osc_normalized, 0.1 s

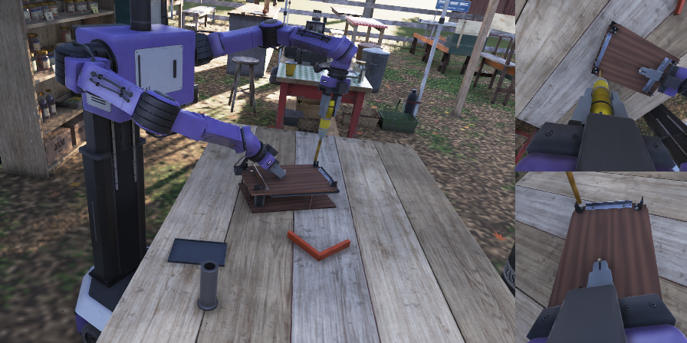R 490 197 92, 37 65 -67, 87 -50 0, 2. L 557 365 288, -3 -7 -100, -48 -87 7, 34. Base. Camera 1014 -883 685, -44 78 -45, 84 53 10

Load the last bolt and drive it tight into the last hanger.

[0.000, 0.000, 0.000, 0.000, 0.000, 0.000, 1.00, -0.004, -0.058, -0.007, -0.099, 0.051, -0.001, 0.99, 0.000, 0.000, 0.000]
